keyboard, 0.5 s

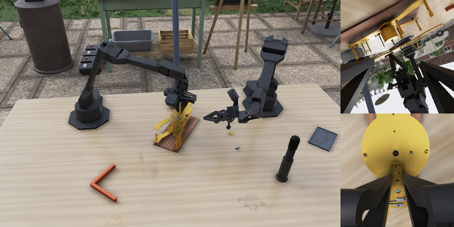R 49 804 1084, 1 100 1, 90 -1 -44, 13. L 174 778 1008, -89 33 32, -45 -49 -75, 66. Camera 918, 0 60 80, 100 0 0

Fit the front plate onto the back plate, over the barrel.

R> a1 f3 x10
